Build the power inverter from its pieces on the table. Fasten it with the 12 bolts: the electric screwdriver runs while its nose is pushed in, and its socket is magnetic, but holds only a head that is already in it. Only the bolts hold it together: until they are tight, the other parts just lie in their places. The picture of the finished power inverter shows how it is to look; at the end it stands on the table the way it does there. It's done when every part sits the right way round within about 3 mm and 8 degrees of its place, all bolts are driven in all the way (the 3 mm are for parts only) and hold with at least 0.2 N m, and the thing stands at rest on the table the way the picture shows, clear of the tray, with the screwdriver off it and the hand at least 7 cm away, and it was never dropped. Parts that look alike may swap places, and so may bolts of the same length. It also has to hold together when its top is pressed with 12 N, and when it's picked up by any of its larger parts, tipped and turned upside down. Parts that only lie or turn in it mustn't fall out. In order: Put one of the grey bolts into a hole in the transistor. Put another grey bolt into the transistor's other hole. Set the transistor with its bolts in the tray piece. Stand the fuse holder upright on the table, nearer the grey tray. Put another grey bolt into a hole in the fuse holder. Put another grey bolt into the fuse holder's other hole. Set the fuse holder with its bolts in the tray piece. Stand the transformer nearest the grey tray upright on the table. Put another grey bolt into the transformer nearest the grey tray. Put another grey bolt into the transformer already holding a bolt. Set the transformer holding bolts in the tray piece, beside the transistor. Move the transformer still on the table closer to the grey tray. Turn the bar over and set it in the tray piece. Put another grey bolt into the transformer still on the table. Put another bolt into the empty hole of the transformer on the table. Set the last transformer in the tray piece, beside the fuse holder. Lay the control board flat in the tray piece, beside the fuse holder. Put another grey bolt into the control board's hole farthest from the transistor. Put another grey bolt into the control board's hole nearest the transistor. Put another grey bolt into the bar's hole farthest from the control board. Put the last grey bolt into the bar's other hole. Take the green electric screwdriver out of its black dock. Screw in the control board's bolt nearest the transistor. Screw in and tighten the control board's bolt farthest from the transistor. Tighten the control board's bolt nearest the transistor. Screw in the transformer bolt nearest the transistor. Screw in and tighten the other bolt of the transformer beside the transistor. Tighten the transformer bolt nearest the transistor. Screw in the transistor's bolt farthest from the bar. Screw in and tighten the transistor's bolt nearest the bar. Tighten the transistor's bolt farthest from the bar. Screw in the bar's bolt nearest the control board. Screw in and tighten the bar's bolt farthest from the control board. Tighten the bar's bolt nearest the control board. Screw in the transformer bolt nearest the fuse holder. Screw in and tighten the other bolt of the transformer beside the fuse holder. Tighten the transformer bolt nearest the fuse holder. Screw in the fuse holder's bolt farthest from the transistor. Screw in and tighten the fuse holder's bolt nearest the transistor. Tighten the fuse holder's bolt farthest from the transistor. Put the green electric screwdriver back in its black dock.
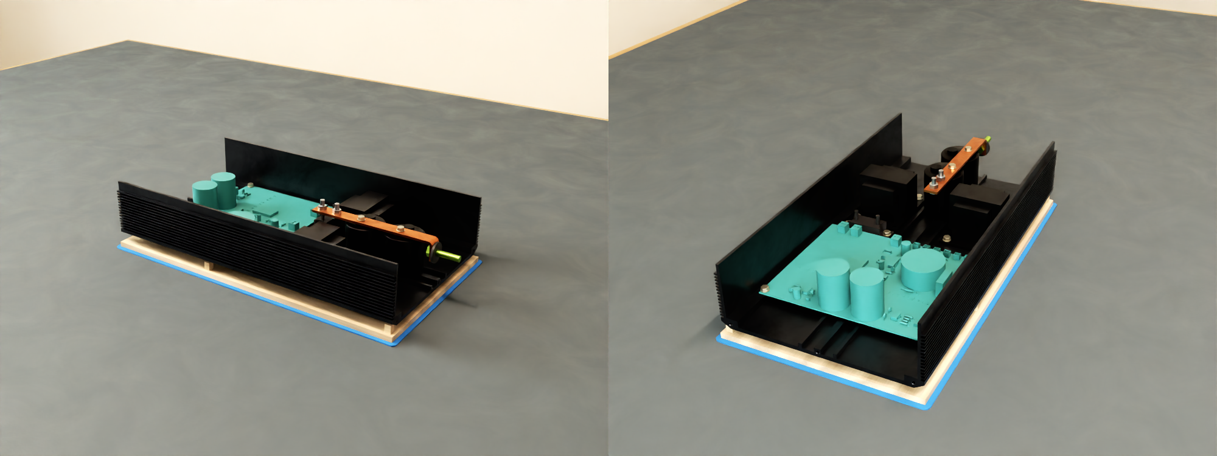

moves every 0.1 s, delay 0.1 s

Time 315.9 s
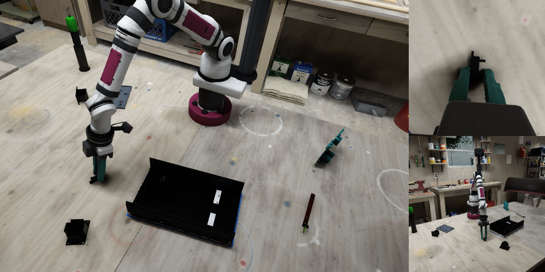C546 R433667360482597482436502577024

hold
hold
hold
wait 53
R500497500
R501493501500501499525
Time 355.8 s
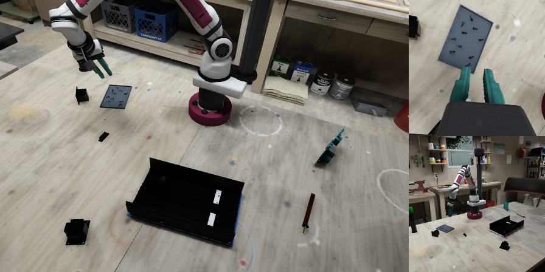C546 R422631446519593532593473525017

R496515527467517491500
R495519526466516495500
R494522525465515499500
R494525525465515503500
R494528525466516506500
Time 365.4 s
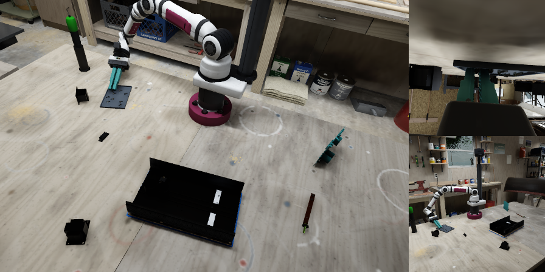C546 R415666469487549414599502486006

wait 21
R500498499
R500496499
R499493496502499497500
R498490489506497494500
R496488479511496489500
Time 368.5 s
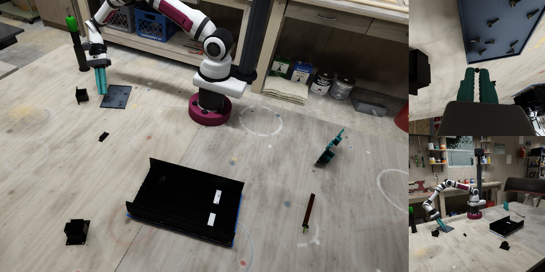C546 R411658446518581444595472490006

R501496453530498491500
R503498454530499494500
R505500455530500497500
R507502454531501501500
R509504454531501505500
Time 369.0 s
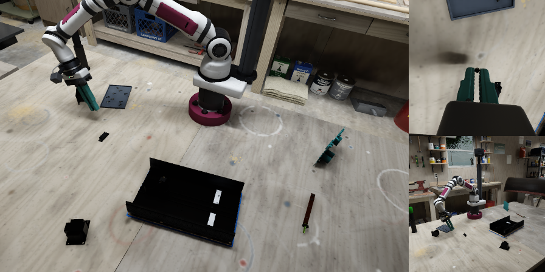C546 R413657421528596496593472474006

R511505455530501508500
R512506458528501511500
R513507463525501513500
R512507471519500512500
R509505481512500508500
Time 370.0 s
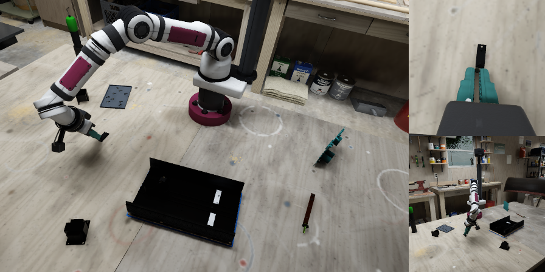C546 R421661398507587548594510468006

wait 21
R500502500
R501504501
R502507501500500501500
R503508501
R502508501501500501500
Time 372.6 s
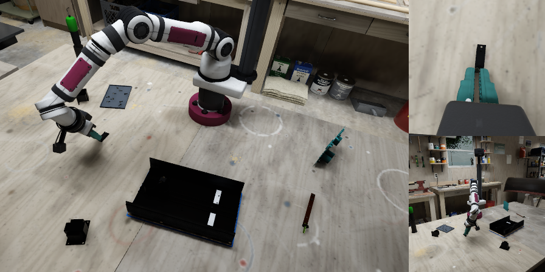C546 R421663398507587548594511468006

R501506501
R500504500
hold
R500501500
R500501500
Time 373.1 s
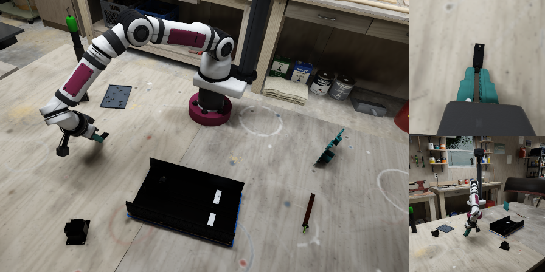C546 R422665398506587549594512468006

R500501500
hold
R499501500
hold
R499502499
R500502499
R501501498
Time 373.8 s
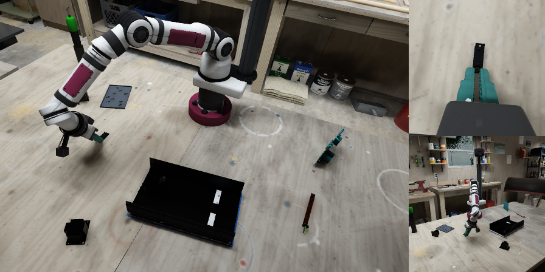C546 R421665398506587550594512468006

hold
hold
R499501500
R498501500
R499501500499500500500
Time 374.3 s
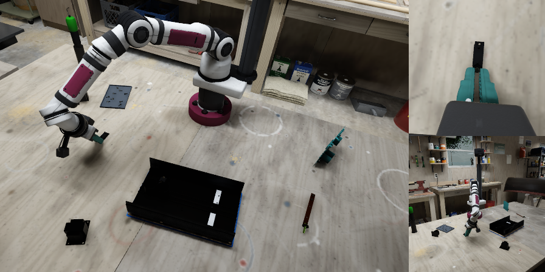C546 R421666398506587549594512468006

R500500500497500501500
R501500501496500502500
R501500501496500502500
R501500501497500501500
R500500500498500500500
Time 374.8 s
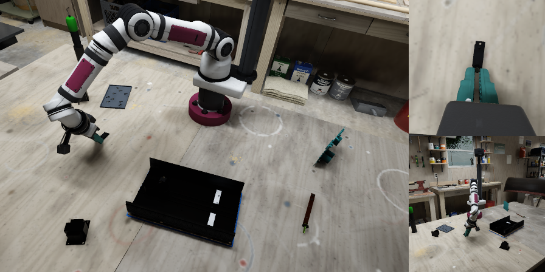C546 R422666398504590544594512467006

hold
hold
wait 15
R500500501500500500514
R500500501500500500504
hold
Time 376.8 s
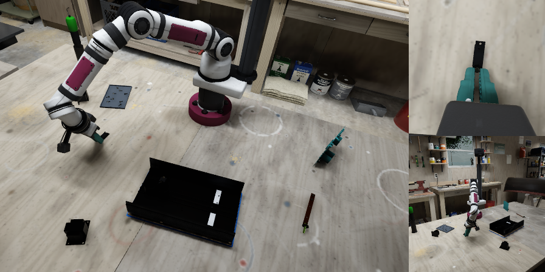C546 R422666398504590543594512467018

hold
hold
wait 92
R500498500
R500494501499500499507
R500487504494502496500
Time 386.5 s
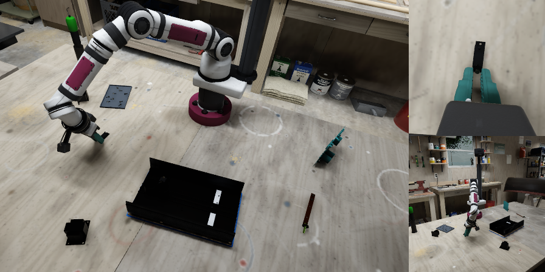C546 R422665398504590543594512467010

R500480508489505493500
R501475514482508489500
R502472518476510486500
R502473520470512485500
R501475521466513487500
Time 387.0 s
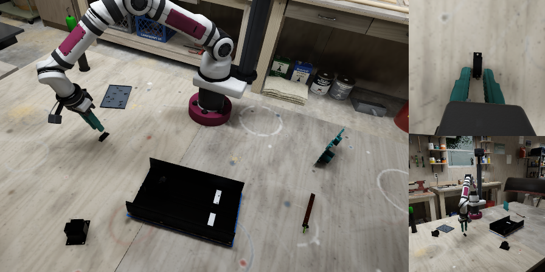C546 R422653405523597511588484456017

R500478521465514490500
R500480520465515493500
R500483520465517497500
R499486520466519501500
R499489520468521503500
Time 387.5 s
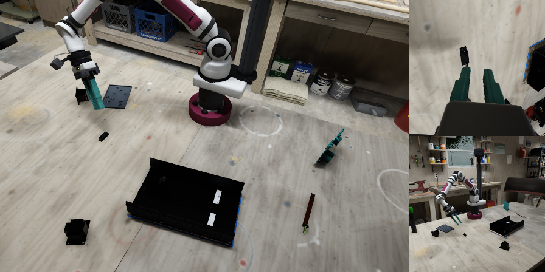C546 R422643416526579444572446457017

R498492520470523505500
R498494521473526507500
R497496522477529508500
R496498522481531509500
R496502524486533510500
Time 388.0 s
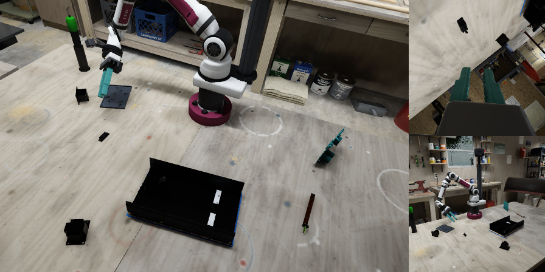C546 R422640428481541411560433456017

R495506526493534510500
R495510528500534510500
R495515530509533510500
R495519531517530509500
R496524531526524507500
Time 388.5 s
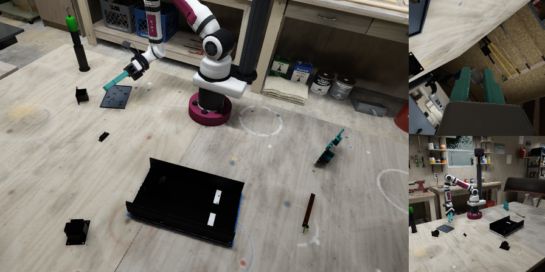C546 R420645443426530440537443426017

R497527530531519505500
R498528527532514502500
R498526523530510500500
R499520516523506499500
R499513509516503499500
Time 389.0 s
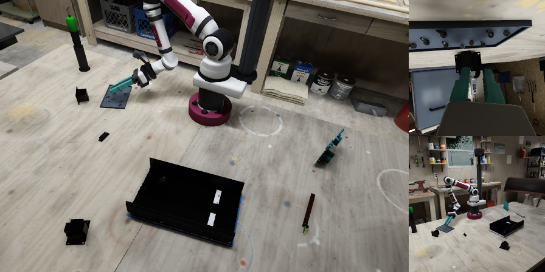C546 R420658458413546483514491401017

R499507504
R499502501503500500500
hold
hold
hold
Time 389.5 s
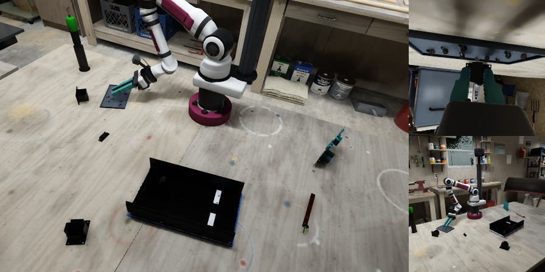C546 R420661459413548489513502401017

hold
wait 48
R500500500500500500496
R499501500
R497502500500499500500
R494504500500497500500
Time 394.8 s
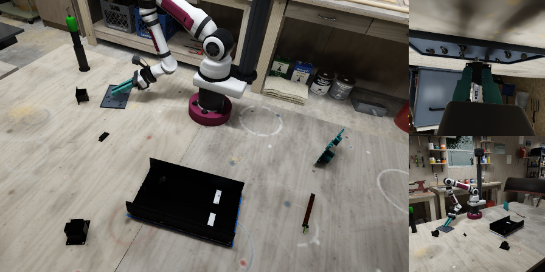C546 R419661459413548489514502401013

R491506500500496500500
R491506499500497499500
R492506499500498499500
R494506499500498500500
R496505499
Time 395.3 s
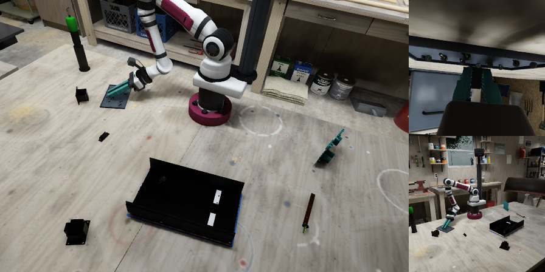C546 R415664459414548484519502402013

R497503499
hold
hold
R500500500500500500487
hold
hold
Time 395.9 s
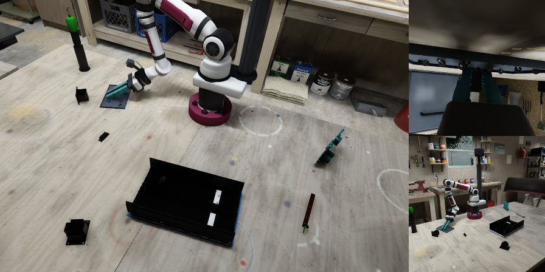C546 R414665459414548484519502402008

hold
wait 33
R500498500
R500496499500499500500
R501493497503496501500
R502491494507491502500
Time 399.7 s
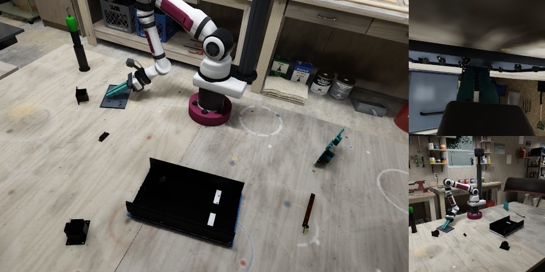C546 R414664459414548483520502402006

R503490488513484503500
R504491483518477504500
R505493480521473506500
R506495479522471508500
R507496479523470509500
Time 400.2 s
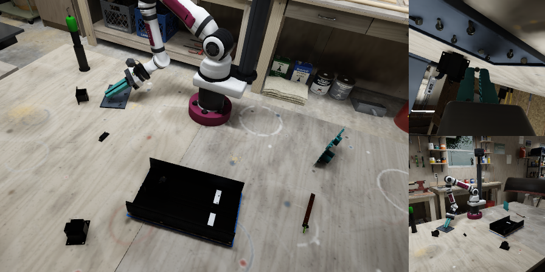C546 R416659451419549467552532421006

R506497479523469510500
R506498480522469511500
R506498481521470512500
R507499482521470513500
R506499483521470513500
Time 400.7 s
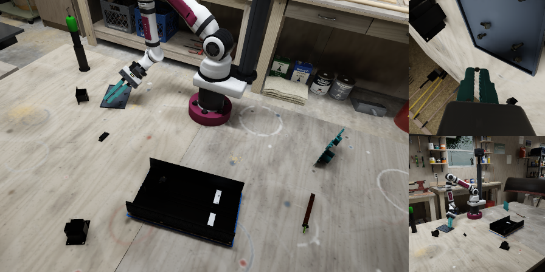C546 R418658440434553447571567478006

R506499483520470514500
R506499484520470514500
R506500484519470515500
R505500485518469515500
R505501485518469515500
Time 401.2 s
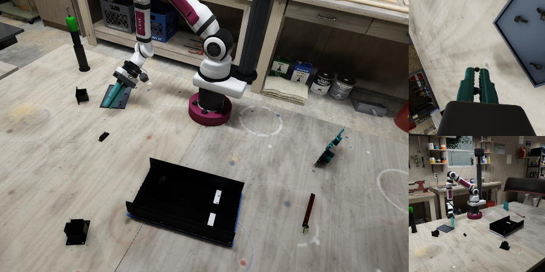C546 R421657430452560436545579541006

R505501485518469515500
R506501485517469516500
R506502485516469516500
R505502485515469516500
R505502486515469515500
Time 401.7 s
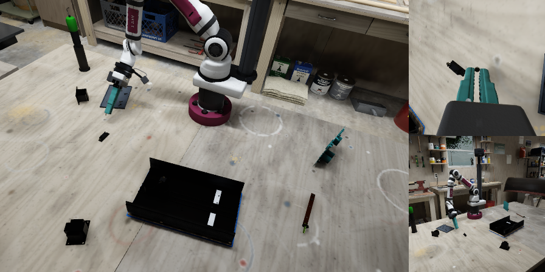C546 R424658422471571435488564576006

R505502486515468515500
R504502486514468516500
R504502486513468516500
R504502486513467515500
R504503487512469514500
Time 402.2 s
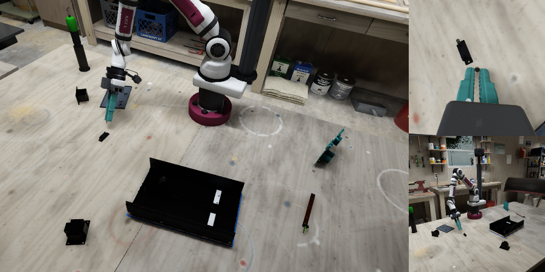C546 R427659414486582444430532564006

R504503488510473513500
R503502491507480510500
R501501494505486506500
R501501497502493503500
hold
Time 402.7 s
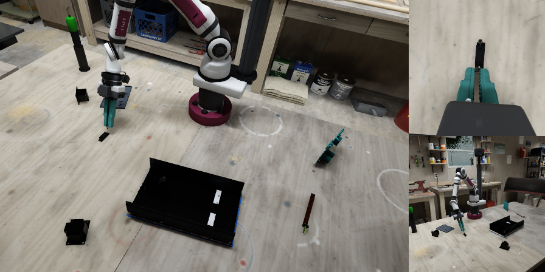C546 R429660409492588452406509534006

R500500500500500500500
hold
hold
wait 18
R500501500
R499502500
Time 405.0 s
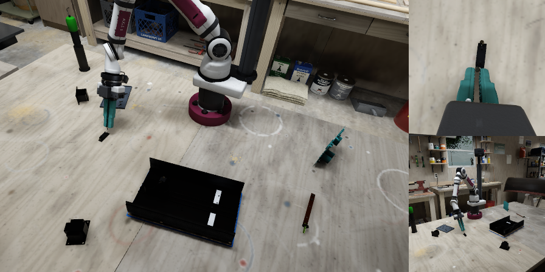C546 R429661409492587452406509533006

R498505499500499499500
R498508498
R499508498
R499507499
R499506499500500499500
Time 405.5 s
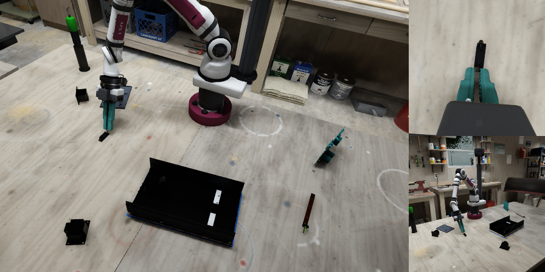C546 R428664408493588452406510532006

R499504500
hold
R500501500
R500502500
hold
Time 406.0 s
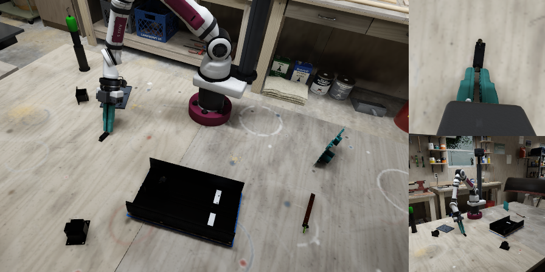C546 R428665408494587452406511532006

R501502500
R502502500
R502502500500500500500
R501502501
R500503502
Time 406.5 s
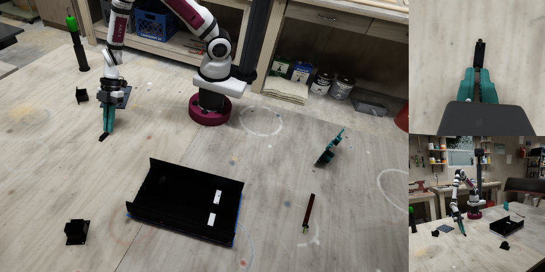C546 R428665409493587451406511532006

R499503502
hold
R501500500
R502501500
R502501500
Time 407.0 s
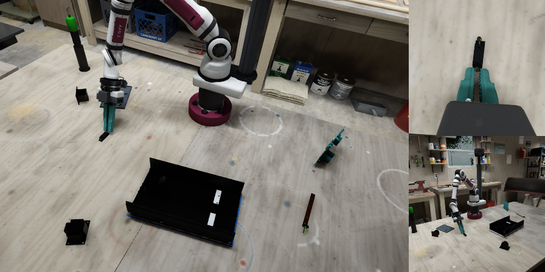C546 R428666409493587452406511532006

R502501500501500499500
R500501500503500499500
R500501499504500498500
R499501499505500498500
R499501499504500499500
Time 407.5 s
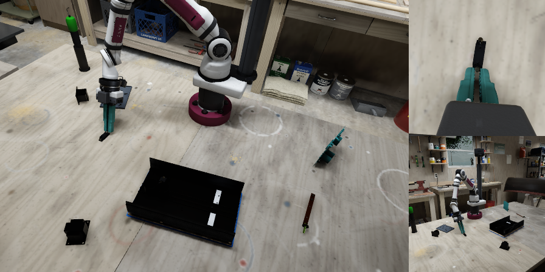C546 R428666409496590456406511533006

hold
hold
hold
hold
hold
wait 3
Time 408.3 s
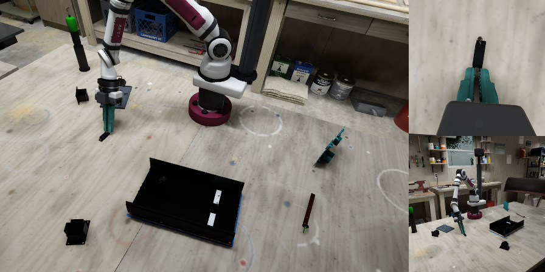C546 R428666409496591458406511533006

hold
hold
hold
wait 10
R500500500
R500500500500500500514
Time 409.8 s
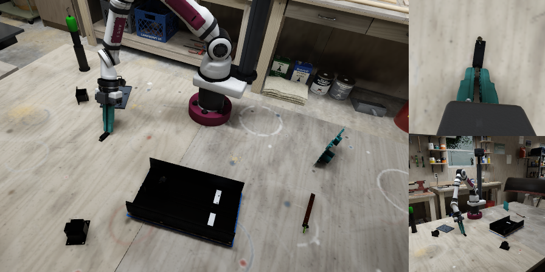C546 R428666409496591458406511533006

R500500500500500500504
hold
hold
hold
hold
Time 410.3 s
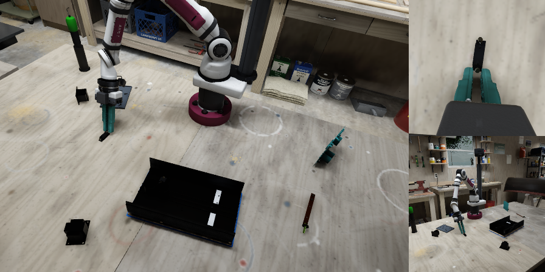C546 R428666409496591458406511533010

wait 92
R500498499
R500495499500500500518
R500493499501500500500
R499492499503500499500
R499492498506500498500
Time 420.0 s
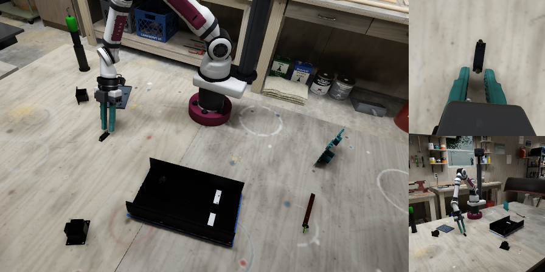C546 R428663408496591460406511533028

R498493496508500498500
R498494495510501498500
R497495495511501498500
R497496494512501498500
R497497493513501498500
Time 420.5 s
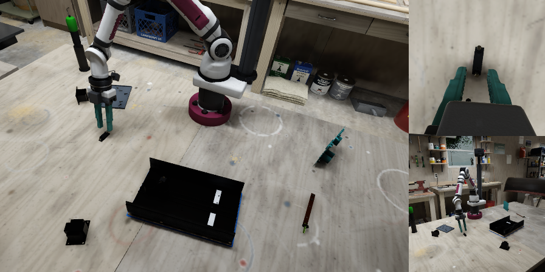C546 R427660405500597477407508536028

R497497494514501498500
R497498495513501499500
R498499496510500499500
R499499497507500500500
R499500498504500500500
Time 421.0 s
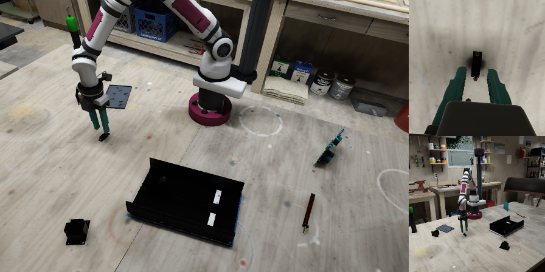C546 R425659403502600497407503538028

hold
R500500500
hold
hold
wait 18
R500501500500501500495
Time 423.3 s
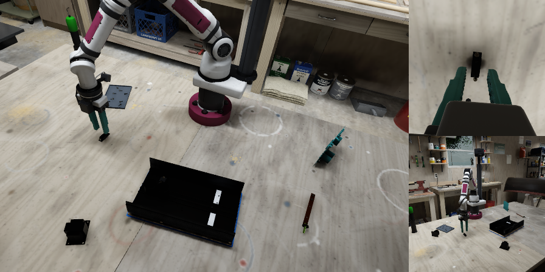C546 R425659402502600498407503538028

R501503501
R501507501500501500500
R501511501500502500500
R501512501
R501513500
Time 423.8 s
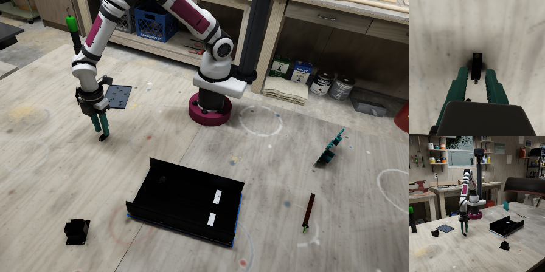C546 R426663403502600498409503540023

R500511500
R500508500
R500505500
hold
hold
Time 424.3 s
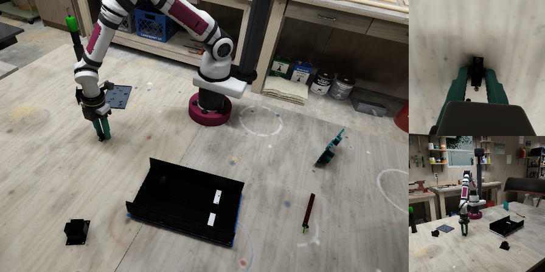C546 R426667403502600498409503540023

R500500500500500500484
hold
hold
hold
hold
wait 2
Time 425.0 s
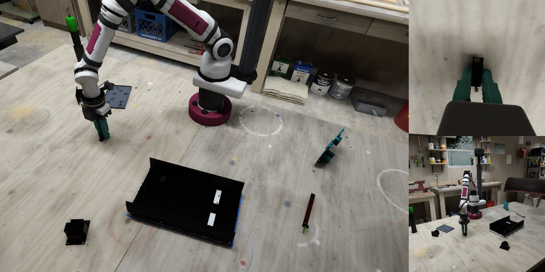C546 R426667403502600498409503540013

hold
hold
hold
hold
hold
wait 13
